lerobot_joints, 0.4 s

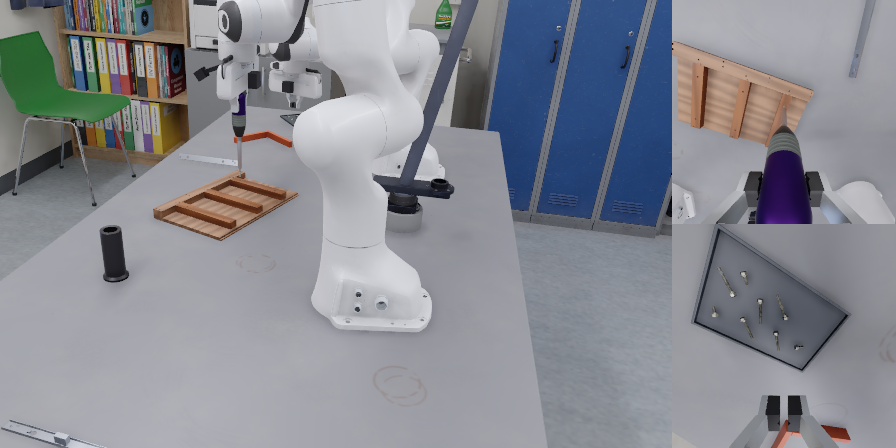R joints -31 20 -9 136 13 27 -119, 436 -676 76, 0 7 -100, -93 38 3, 6. L joints 33 13 18 119 -5 49 54, 427 -85 226, -1 0 -100, 0 -100 0, 35. Camera -71 1325 632, 15 -89 -44, -98 -19 5
{"right_j1.pos": -30.8, "right_j2.pos": 19.7, "right_j3.pos": -8.6, "right_j4.pos": 136.5, "right_j5.pos": 12.9, "right_j6.pos": 27.2, "right_j7.pos": -118.7, "right_grip.pos": 8, "left_j1.pos": 33.5, "left_j2.pos": 12.7, "left_j3.pos": 17.6, "left_j4.pos": 119.3, "left_j5.pos": -4.8, "left_j6.pos": 48.9, "left_j7.pos": 53.7, "left_grip.pos": 44}

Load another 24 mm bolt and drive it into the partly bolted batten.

{"right_j1.pos": -32.0, "right_j2.pos": 24.9, "right_j3.pos": -8.5, "right_j4.pos": 135.1, "right_j5.pos": 10.5, "right_j6.pos": 20.6, "right_j7.pos": -123.3, "right_grip.pos": 10, "left_j1.pos": 33.4, "left_j2.pos": 12.6, "left_j3.pos": 17.6, "left_j4.pos": 119.3, "left_j5.pos": -4.6, "left_j6.pos": 48.9, "left_j7.pos": 53.6, "left_grip.pos": 0}
